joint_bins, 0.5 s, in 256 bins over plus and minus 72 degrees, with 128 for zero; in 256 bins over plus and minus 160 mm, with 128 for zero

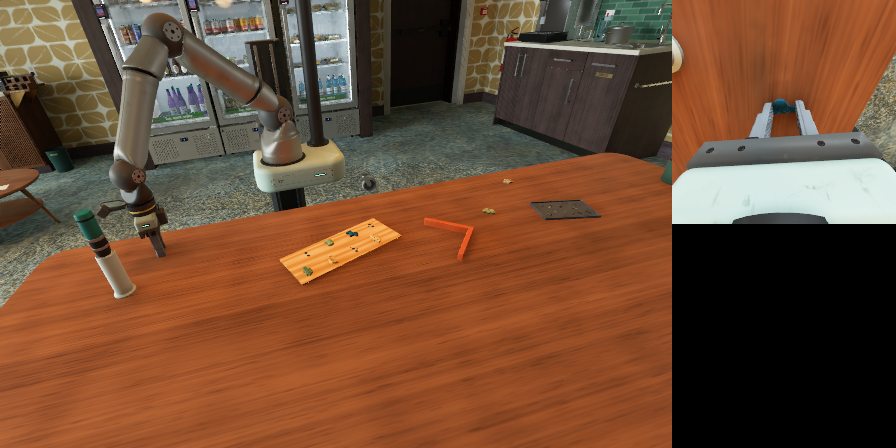R joints 61 43 14 106 -18 33 -139, 363 -389 13, 0 0 -100, -98 -22 0, 32. Torso joints 475. Base. Camera 1217 -42 522, -84 15 -53, 23 97 -8

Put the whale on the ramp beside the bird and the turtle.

122 116 126 132 136 134 146 68 128 128 128 128
